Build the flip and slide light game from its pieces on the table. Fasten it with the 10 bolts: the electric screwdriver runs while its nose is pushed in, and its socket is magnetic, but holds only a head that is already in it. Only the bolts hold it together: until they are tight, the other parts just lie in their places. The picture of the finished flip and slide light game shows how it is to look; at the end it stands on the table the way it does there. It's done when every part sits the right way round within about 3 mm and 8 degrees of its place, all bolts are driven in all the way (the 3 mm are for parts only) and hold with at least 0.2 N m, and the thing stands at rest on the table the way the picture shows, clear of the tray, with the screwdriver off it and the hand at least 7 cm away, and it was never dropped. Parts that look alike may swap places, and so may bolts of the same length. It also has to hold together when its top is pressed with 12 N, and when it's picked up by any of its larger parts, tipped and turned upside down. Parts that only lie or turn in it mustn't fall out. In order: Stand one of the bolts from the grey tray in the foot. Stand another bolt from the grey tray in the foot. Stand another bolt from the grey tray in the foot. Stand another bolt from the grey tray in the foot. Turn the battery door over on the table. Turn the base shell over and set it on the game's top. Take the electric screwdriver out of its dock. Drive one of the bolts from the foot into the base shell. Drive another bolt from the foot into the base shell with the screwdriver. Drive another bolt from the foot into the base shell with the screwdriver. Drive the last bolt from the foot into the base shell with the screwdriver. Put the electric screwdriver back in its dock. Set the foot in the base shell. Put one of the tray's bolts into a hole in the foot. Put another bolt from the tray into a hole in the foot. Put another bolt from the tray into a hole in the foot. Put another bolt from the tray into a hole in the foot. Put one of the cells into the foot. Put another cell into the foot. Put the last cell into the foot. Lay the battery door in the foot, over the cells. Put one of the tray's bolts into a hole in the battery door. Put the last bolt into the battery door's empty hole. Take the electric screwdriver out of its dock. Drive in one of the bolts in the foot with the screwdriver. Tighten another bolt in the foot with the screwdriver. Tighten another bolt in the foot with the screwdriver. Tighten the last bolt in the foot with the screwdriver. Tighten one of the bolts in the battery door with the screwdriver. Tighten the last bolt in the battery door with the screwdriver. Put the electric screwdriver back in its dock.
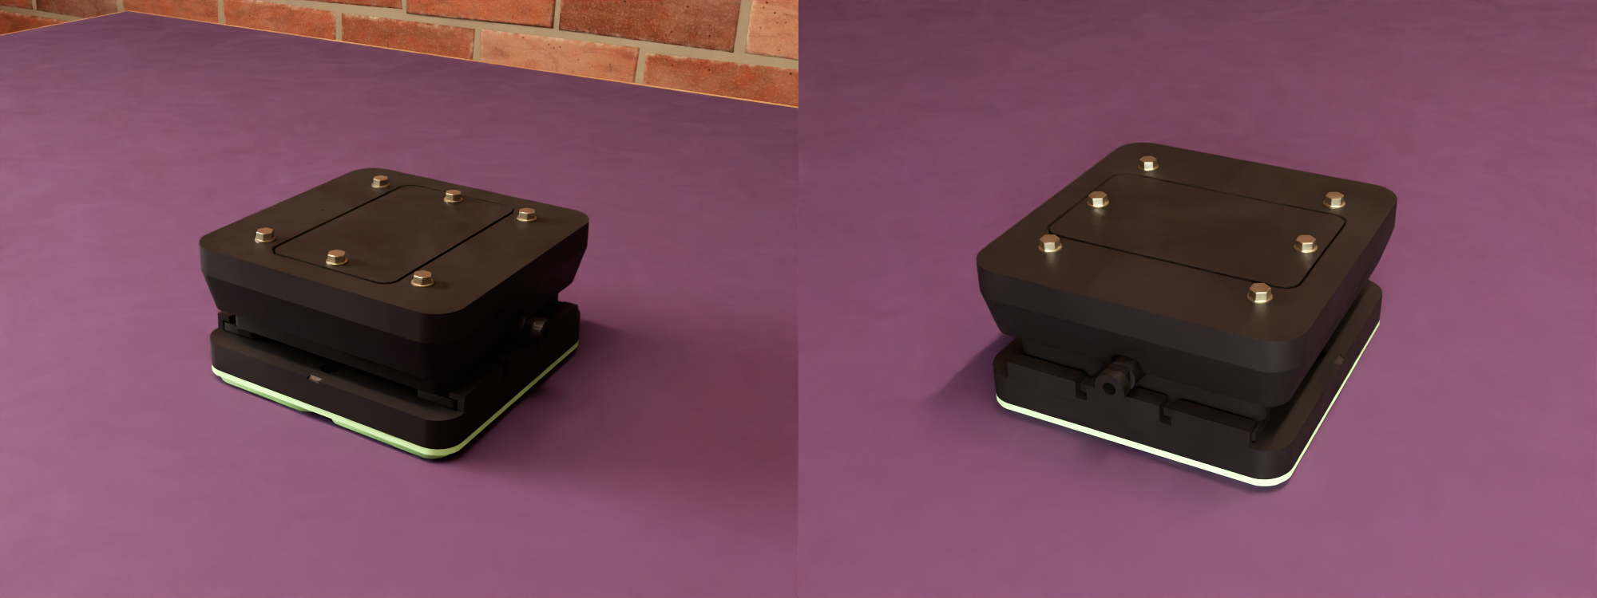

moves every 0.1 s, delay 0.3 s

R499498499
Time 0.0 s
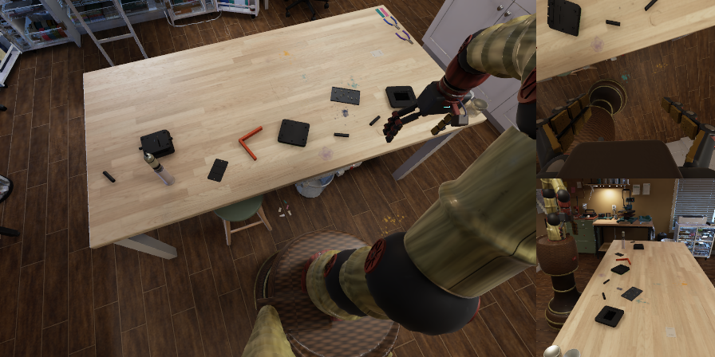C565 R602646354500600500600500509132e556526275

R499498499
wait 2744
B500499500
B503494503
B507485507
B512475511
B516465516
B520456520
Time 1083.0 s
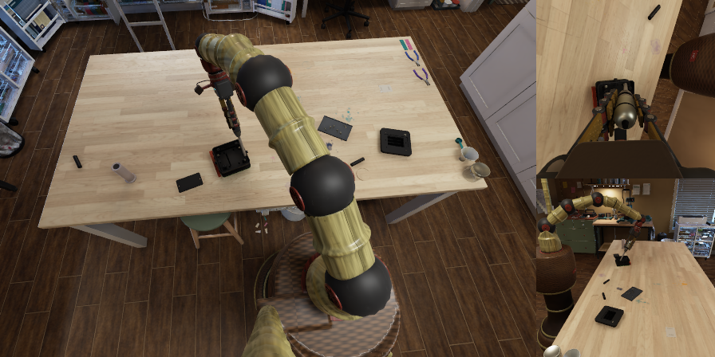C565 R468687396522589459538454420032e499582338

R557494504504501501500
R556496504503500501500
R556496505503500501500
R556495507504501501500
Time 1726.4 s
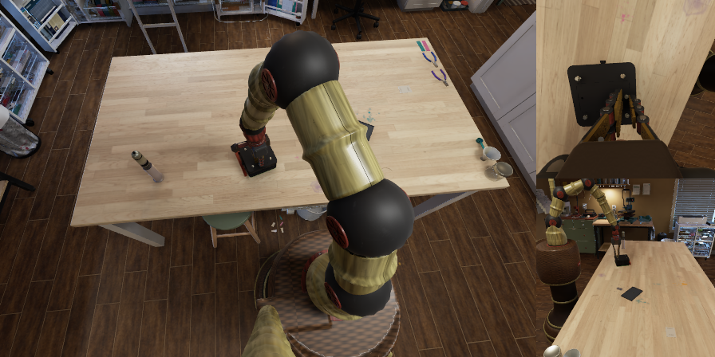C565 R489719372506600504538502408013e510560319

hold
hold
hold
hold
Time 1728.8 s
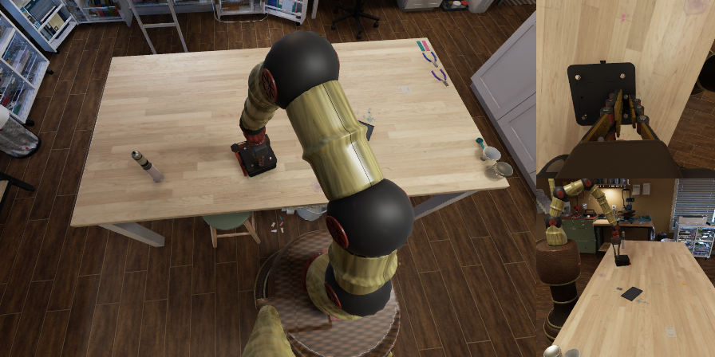C565 R489719372506600504538502408013e510560319

hold
hold
hold
hold
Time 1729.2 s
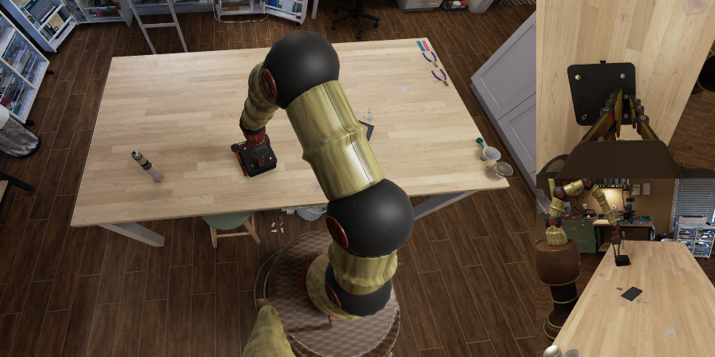C565 R489719372506600504538502408013e510560319

hold
hold
hold
hold
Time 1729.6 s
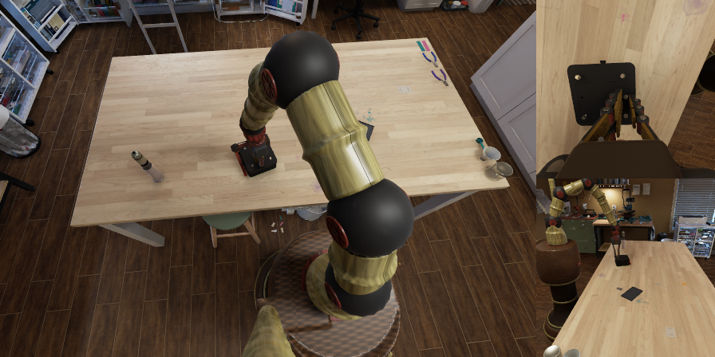C565 R489719372506600504538502408013e510560319

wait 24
R501495499
R501490499
R507486503500498500500
R519485509500496500500
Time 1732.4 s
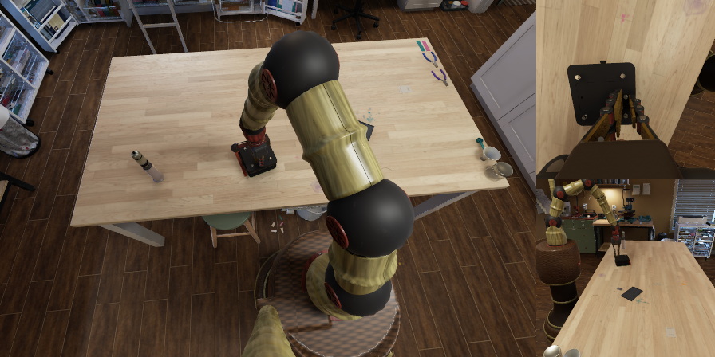C565 R489719372506600504538501408013e510560319

R533488516499493500500
R543492521499491501500
R548496524499490501500
R550497524500489500500
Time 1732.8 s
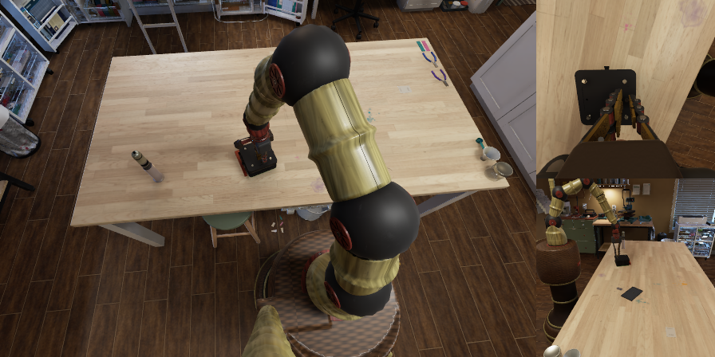C565 R496714375506600504543501410013e516556319

R550497523500489500500
R550498522500489500500
R550499522500489500500
R550499523500489500500
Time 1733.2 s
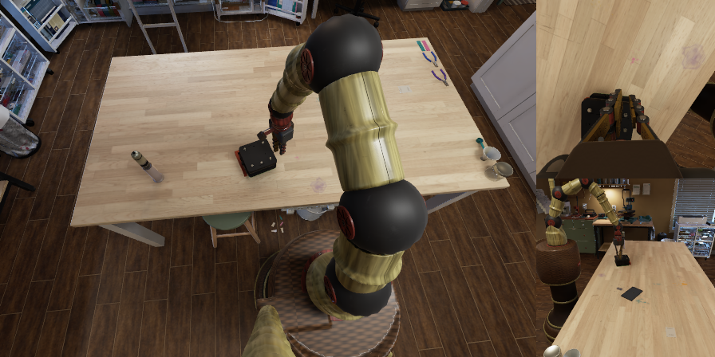C565 R512713384504600504555501416013e524557322

R549498523499489499500
R549497524500489499500
R550497523500489500500
R550498524500490500500
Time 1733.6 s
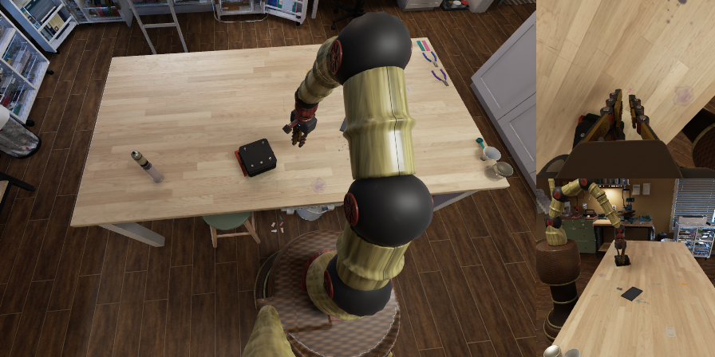C565 R532713393502600503567501426013e536559328

R550498524499490500500
R549498523499489499500
R548498523500489499500
R546498522500489499500
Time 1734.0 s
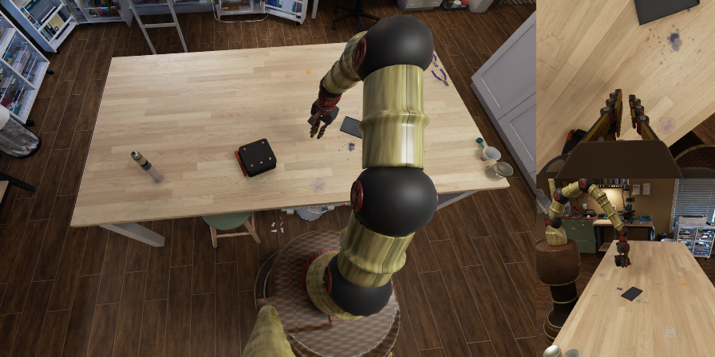C565 R552713403501600502578501437013e547562332

R546500522500489500500
R547501524500489500500
R548505524500490499500
R548507524500490499500
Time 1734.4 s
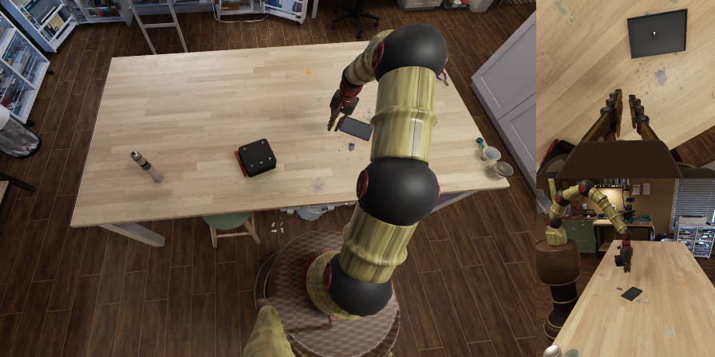C565 R572713413501600501587500450013e557569337

R546513522500490499500
R544519521500490499500
R536527517500492499500
R524533512500495499500
